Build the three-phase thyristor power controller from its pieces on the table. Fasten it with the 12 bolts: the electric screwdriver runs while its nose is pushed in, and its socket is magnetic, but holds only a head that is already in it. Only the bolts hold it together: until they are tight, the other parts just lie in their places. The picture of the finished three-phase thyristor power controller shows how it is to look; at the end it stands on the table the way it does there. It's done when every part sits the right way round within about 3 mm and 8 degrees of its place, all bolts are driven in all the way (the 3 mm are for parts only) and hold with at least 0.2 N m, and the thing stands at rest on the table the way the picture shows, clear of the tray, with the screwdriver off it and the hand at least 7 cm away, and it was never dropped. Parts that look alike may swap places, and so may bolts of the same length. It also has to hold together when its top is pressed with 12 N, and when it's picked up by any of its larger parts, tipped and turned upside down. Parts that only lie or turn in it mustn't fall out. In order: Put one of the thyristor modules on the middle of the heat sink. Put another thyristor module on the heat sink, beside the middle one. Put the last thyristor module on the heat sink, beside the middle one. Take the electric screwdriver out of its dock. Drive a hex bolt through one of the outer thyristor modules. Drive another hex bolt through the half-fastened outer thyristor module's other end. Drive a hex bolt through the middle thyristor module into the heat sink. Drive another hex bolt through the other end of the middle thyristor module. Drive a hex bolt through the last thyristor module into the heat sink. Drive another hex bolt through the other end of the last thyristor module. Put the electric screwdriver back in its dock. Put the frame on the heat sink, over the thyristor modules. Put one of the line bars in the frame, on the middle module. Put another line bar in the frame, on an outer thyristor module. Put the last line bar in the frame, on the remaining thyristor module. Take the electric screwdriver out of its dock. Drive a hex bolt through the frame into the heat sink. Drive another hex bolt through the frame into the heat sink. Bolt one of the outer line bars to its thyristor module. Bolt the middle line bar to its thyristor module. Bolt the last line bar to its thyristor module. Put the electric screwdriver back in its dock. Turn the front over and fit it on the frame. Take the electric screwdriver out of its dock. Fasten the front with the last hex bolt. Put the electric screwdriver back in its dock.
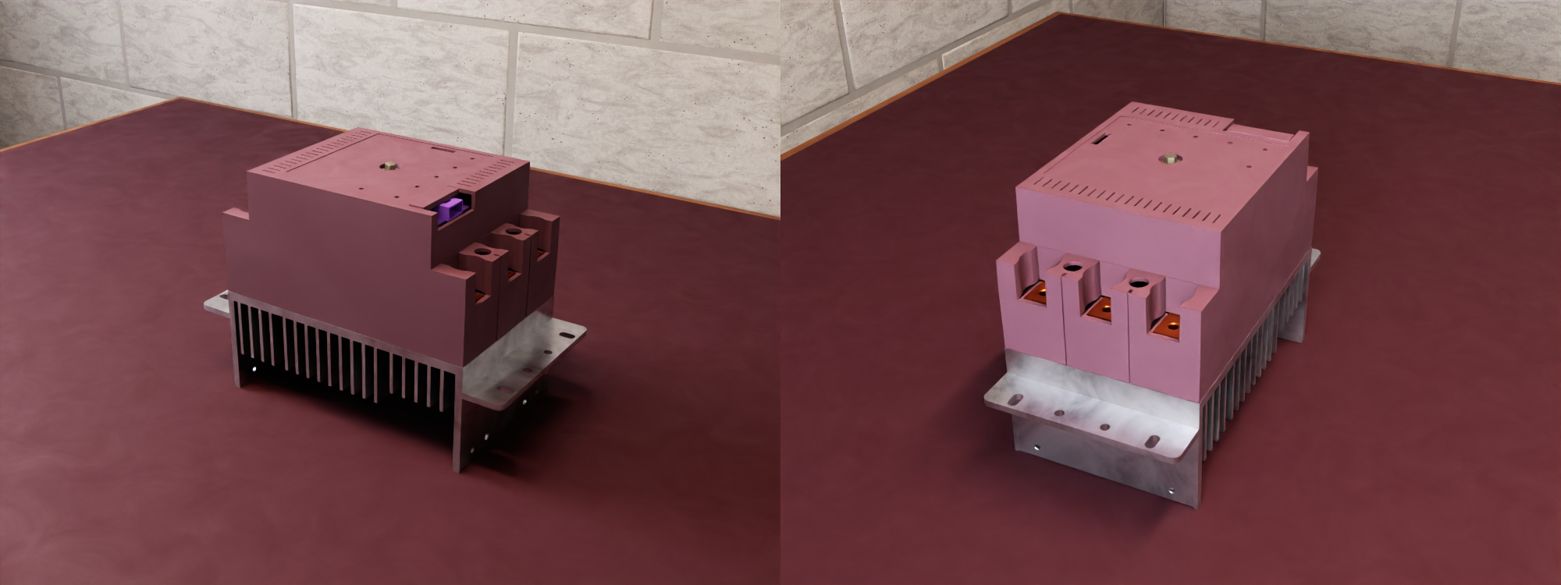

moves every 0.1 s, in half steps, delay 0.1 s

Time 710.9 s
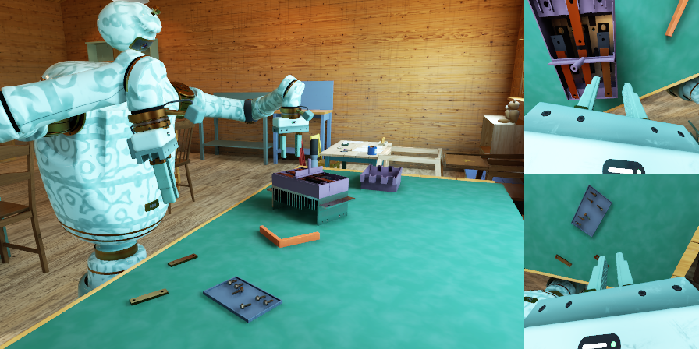C513 R455550416517599500501500400017e382514388 L521560563500600501406501465040e488525625

L433528424501530502500
L435526425501530502500
L436526423498530501500
L434524422498530501500
